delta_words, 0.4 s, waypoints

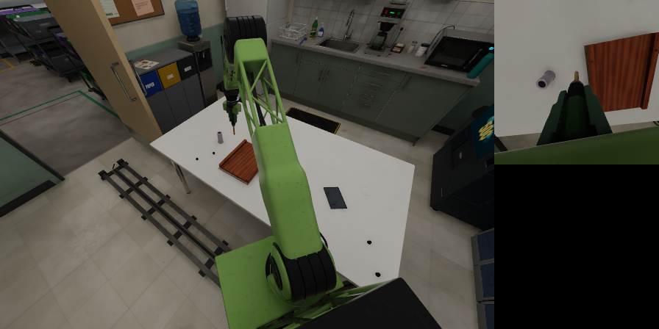R -95 737 1000, 0 100 0, 87 0 -49, 27. Base. Head -19 50. Camera 964, 0 77 64, 100 0 0

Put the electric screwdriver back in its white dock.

R left 102 up 10 away 45 ccw 7 close 27 B500500500 E501500
